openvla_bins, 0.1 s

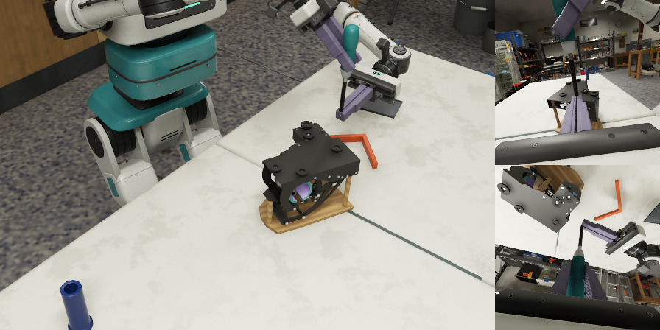R 234 -232 1318, 61 77 19, 47 -54 69, 29. L 230 -124 1419, -64 59 -49, -76 -42 50, 2. Base. Camera 971, 2 -78 -63

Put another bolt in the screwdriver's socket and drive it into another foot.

128 125 126 128 128 128 0 128 128 128 128 128 128 1 128 128 128
